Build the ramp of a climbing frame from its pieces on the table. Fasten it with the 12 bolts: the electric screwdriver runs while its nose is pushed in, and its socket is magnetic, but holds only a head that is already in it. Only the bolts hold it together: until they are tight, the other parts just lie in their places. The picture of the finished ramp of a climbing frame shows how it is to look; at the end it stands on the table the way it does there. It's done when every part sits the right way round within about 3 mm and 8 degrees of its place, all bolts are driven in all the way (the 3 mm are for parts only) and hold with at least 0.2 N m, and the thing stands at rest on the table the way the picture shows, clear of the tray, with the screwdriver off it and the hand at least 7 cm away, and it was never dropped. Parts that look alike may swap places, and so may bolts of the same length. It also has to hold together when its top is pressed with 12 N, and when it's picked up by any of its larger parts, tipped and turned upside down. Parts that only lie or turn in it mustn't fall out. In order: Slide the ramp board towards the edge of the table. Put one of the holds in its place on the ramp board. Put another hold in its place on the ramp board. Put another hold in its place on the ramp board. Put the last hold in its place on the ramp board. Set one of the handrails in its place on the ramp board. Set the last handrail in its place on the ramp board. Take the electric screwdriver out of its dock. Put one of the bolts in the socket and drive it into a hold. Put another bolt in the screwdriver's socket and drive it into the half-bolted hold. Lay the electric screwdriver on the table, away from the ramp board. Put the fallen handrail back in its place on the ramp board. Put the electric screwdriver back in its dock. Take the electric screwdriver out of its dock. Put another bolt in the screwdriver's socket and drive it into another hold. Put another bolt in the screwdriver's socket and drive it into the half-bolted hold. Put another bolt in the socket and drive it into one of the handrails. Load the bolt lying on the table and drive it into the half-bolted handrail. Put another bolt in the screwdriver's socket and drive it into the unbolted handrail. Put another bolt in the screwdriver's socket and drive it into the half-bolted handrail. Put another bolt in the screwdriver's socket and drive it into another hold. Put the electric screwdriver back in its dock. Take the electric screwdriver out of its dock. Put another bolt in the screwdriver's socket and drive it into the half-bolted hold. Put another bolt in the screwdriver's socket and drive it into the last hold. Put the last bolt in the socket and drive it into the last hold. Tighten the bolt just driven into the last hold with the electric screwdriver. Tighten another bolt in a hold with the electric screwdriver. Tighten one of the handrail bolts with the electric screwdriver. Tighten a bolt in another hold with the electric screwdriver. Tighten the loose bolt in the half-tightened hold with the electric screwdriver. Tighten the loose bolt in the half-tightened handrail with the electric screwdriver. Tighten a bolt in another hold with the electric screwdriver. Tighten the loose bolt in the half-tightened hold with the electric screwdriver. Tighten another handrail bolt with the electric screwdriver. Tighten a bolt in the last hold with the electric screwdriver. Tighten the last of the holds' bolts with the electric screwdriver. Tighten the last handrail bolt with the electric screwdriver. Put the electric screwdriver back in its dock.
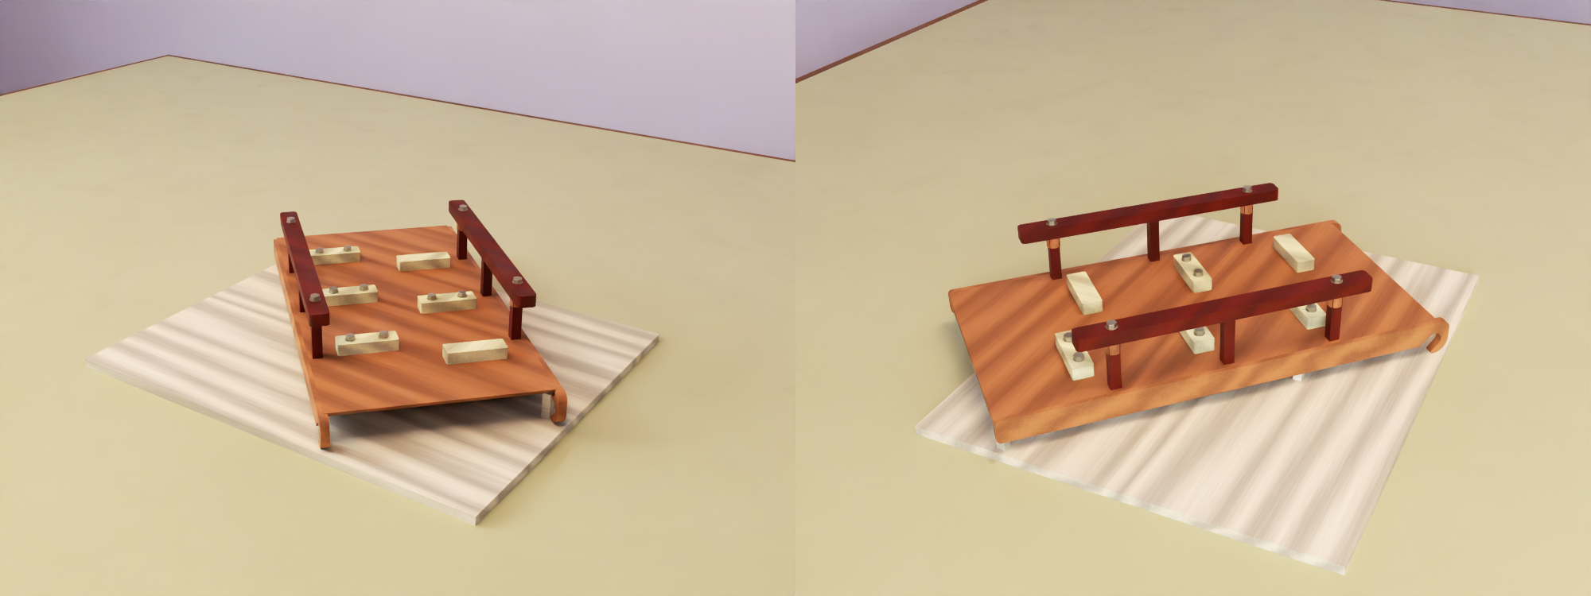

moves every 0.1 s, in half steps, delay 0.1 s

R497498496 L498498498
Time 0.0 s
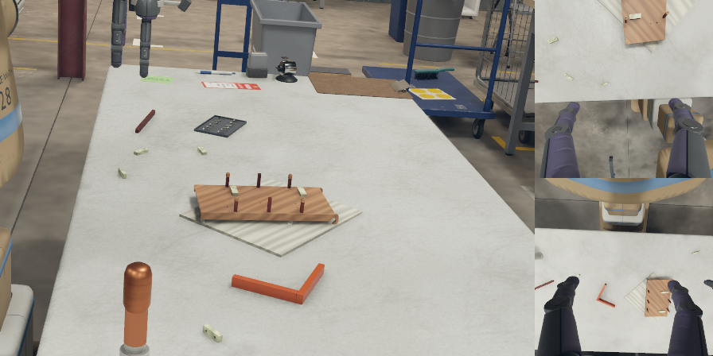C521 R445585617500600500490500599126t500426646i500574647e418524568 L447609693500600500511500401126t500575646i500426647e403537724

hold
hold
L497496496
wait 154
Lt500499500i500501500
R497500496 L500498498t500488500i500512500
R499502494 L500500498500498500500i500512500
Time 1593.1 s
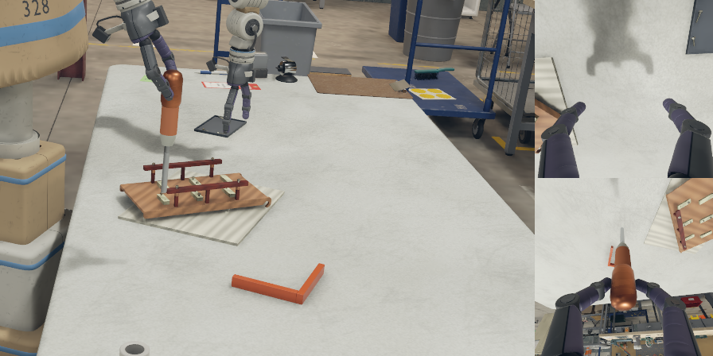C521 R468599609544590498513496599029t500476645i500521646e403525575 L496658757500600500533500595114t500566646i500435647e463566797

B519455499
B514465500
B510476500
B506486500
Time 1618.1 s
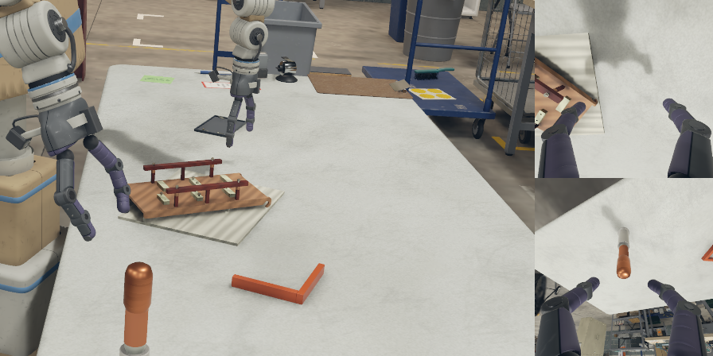C521 R460611502541590488533498594070t500456646i500543646e380546530 L499657736500600500533500594114t500566646i500435647e466566773

R500506502498500500500
R500500502498500500500
R498498502
hold
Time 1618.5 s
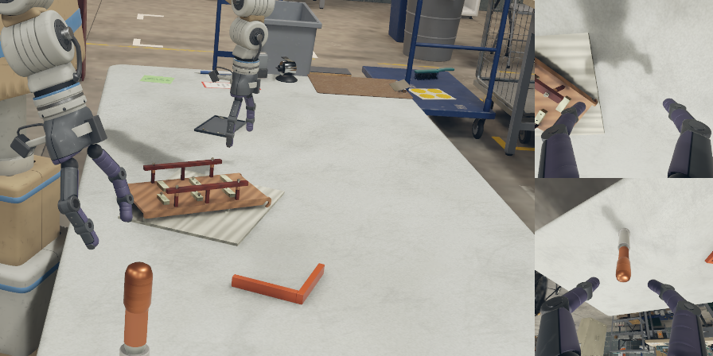C521 R460614502540591487533499594070t500456646i500543646e381547530 L499657736500600500533500594114t500566646i500435647e466566773

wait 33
Rt500503500i500497500
R500500502t500505500i500493500
R502506502t500512499i500483498
R510522498t500501500i500499500e521500504
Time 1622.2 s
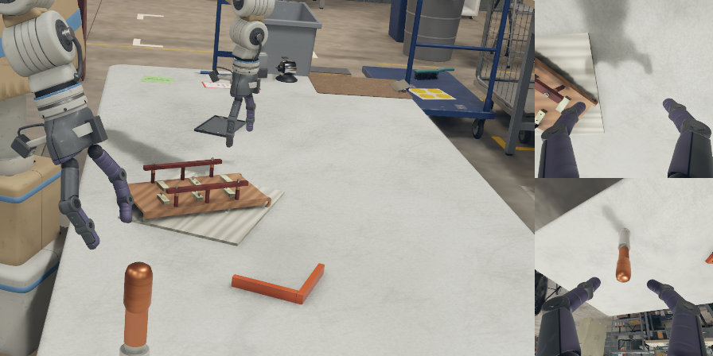C521 R460614502540591486533500594068t500458646i500542646e381547530 L499657736500600500533500594114t500566646i500435647e466566773

R519538494t500502501i500499501
R525548493t500500501
R527554493
R526550495
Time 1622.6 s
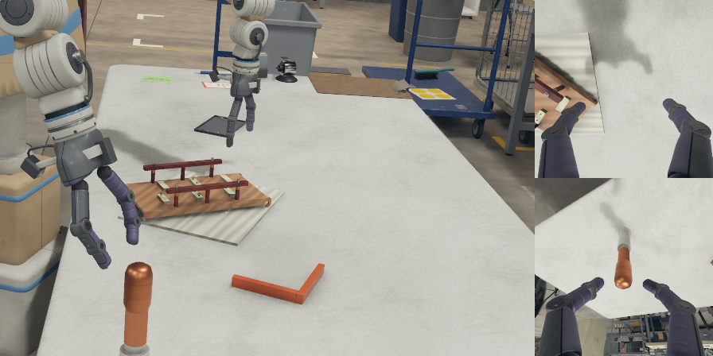C521 R464620501540591487533500594056t500463646i500536646e386549531 L499657736500600500533500594114t500566646i500435647e466566772

R522546496
R518542497
R515538495
R512526498
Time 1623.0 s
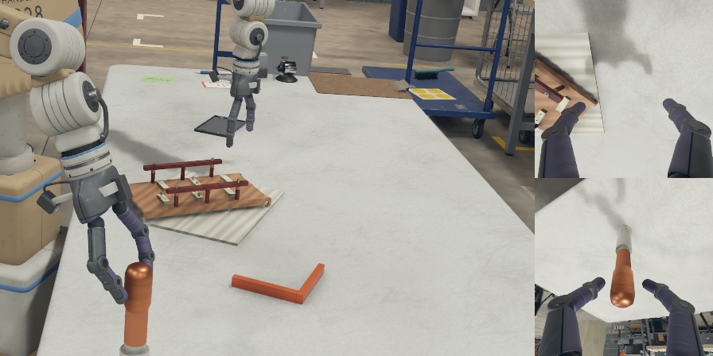C521 R469632500539591487533500595054t500464646i500535647e393554533 L499657736500600500533500594114t500566646i500435647e466566772

R506514499
hold
hold
R496496503
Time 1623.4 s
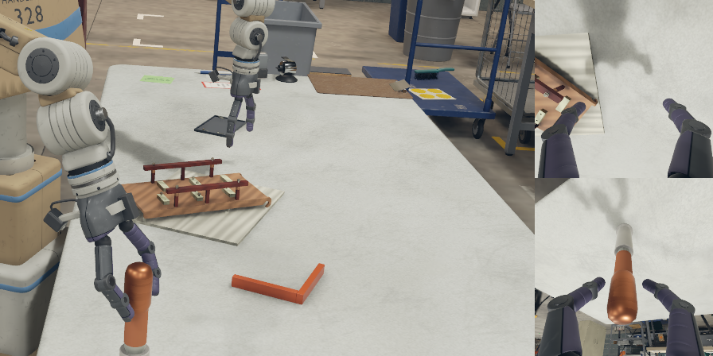C521 R471636499540591487533500595054t500464646i500535647e396556534 L499657736500600500533500594114t500566646i500435647e466566772

hold
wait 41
Rt500504500i500496500
R496496503t500506499i500491499
R494494503t500515497i500479495
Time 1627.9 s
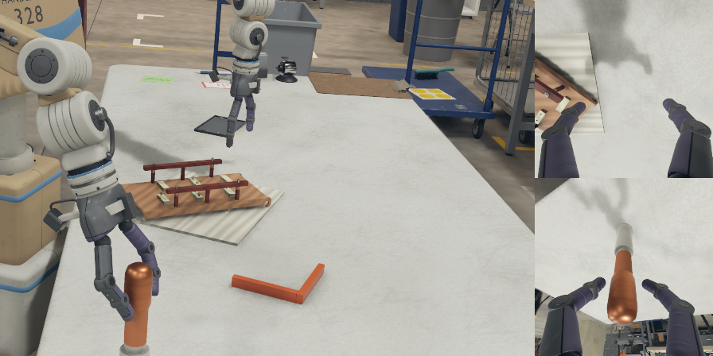C521 R471636499540591486533500594050t500466646i500533647e396556534 L499657736500600500533500594114t500566646i500435647e466566772

Rt500522493i500468489
R494496503t500497501i500505501
R496496503t500493502i500511503
Rt500492502i500512503
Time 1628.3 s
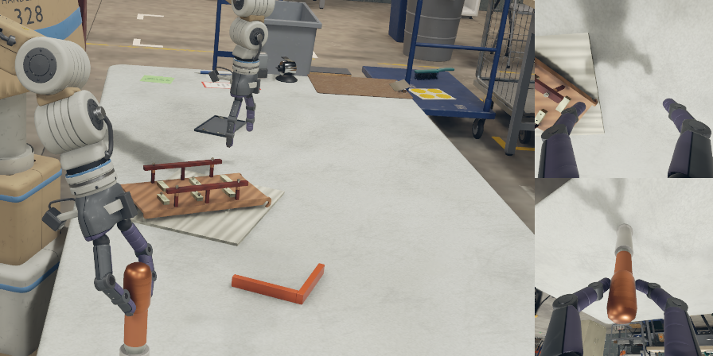C521 R471636499540591486533500594034t500473645i500524645e395556534 L499657736500600500533500594114t500566646i500435647e466566772

Rt500496501i500506501
Rt500499500i500501500
Rt500501499i500499499
hold
Rt500501500
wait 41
R496498503
hold
hold
R496496503
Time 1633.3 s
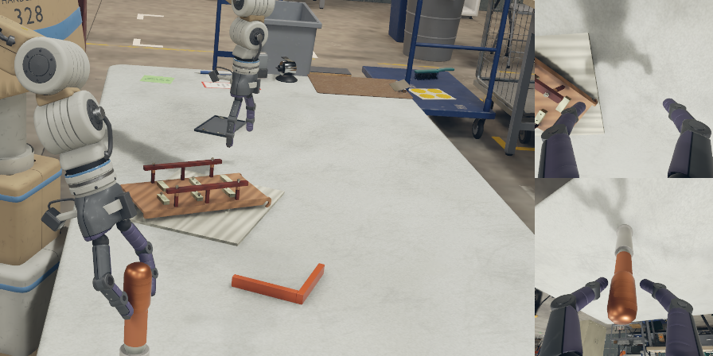C521 R471636499540591486533500594046t500469646i500531646e395556534 L499657736500600500533500594114t500566646i500435647e466566772

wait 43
Rt500502500i500498500
Rt500505499i500493499
Rt500511497i500485496
Rt500518495i500474492
Rt500517495i500477492
